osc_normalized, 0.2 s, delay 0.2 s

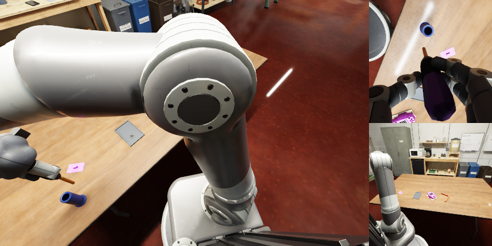R 230 521 283, 15 9 -98, 46 87 15, 22, tips 0 -23 173, 30 10 175, 0 22 179, -30 99 175. Base. Camera 10 143 722, 56 -11 -82, -19 -98 0

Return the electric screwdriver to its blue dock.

[-0.052, 0.053, -0.003, 0.000, 0.000, 0.000, 0.91, 0.000, 0.000, 0.000, 0.000, 0.000, 0.000, 0.000, 0.000, 0.000, 0.000, 0.000, 0.000, 0.000, 0.000, 0.000]
